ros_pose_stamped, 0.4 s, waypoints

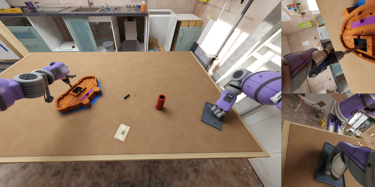R 445 -433 759, -1 0 -100, -73 68 1, 0, tips 18 39 107, 19 52 108, 6 44 67, -10 41 60. L 609 451 935, 60 72 -34, -77 64 1, 0, tips 65 -96 79, 22 -41 83, 5 -37 76, -11 -30 62. Base. Head 0 50. Camera 179 0 1255, 64 0 -77, 0 -100 0
right_pose: {position: {x: 0.4448, y: -0.4332, z: 0.7595}, orientation: {x: 0.400, y: -0.917, z: -0.002, w: 0.002}}
right_gripper: {position: 0.0000}
right_thumb: {thumb_x: 0.0177, thumb_y: 0.0390, thumb_z: 0.1065}
right_index: {index_x: 0.0194, index_y: 0.0516, index_z: 0.1082}
right_middle: {middle_x: 0.0062, middle_y: 0.0442, middle_z: 0.0670}
right_ring: {ring_x: -0.0098, ring_y: 0.0412, ring_z: 0.0599}
left_pose: {position: {x: 0.6090, y: 0.4515, z: 0.9350}, orientation: {x: -0.343, y: 0.743, z: 0.248, w: 0.519}}
left_gripper: {position: 0.0000}
left_thumb: {thumb_x: 0.0646, thumb_y: -0.0961, thumb_z: 0.0787}
left_index: {index_x: 0.0217, index_y: -0.0408, index_z: 0.0833}
left_middle: {middle_x: 0.0047, middle_y: -0.0367, middle_z: 0.0759}
left_ring: {ring_x: -0.0110, ring_y: -0.0301, ring_z: 0.0620}
base: {forward: 0.0000, left: 0.0000, turn_left: 0.000}
head: {pan: 0.000, tilt: 0.871}

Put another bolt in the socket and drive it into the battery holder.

right_pose: {position: {x: 0.4439, y: -0.4341, z: 0.7655}, orientation: {x: 0.400, y: -0.917, z: -0.002, w: 0.002}}
right_thumb: {thumb_x: 0.0177, thumb_y: 0.0422, thumb_z: 0.1056}
right_index: {index_x: 0.0200, index_y: 0.0482, index_z: 0.1063}
right_middle: {middle_x: 0.0062, middle_y: 0.0444, middle_z: 0.0668}
right_ring: {ring_x: -0.0098, ring_y: 0.0412, ring_z: 0.0598}
left_pose: {position: {x: 0.6088, y: 0.4512, z: 0.9355}, orientation: {x: -0.344, y: 0.744, z: 0.247, w: 0.518}}
left_gripper: {position: 0.0001}
left_thumb: {thumb_x: 0.0642, thumb_y: -0.0961, thumb_z: 0.0801}
left_index: {index_x: 0.0220, index_y: -0.0402, index_z: 0.0785}
left_middle: {middle_x: 0.0048, middle_y: -0.0382, middle_z: 0.0715}
left_ring: {ring_x: -0.0112, ring_y: -0.0333, ring_z: 0.0574}
